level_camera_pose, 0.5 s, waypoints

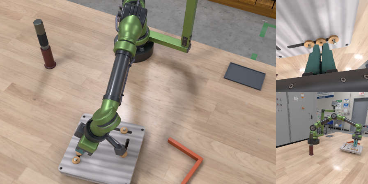R -169 876 498, -42 90 12, -28 0 -96, 8. Camera 957, 0 77 64, 100 -1 0
R458719374458590512472500404008

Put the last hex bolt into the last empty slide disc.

R458720375460590515472504404000
